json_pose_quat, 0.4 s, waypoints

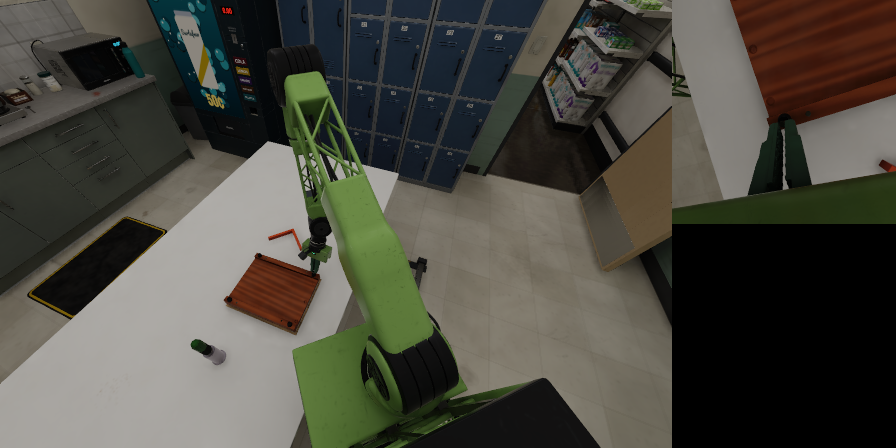R 510 93 64, -27 24 -93, 70 71 -2, 6. Base. Head -19 50. Camera 13 169 964, 61 -21 -77, -33 -94 0
{"arm": {"position": [0.510, 0.093, 0.064], "rotation": [0.172, -0.376, -0.909, -0.058], "gripper": 0.006}, "base": [0.000, 0.000, 0.000], "head": [-0.335, 0.872]}

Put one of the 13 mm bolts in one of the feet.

{"arm": {"position": [0.510, 0.093, 0.061], "gripper": 0.000}, "head": [-0.333, 0.872]}
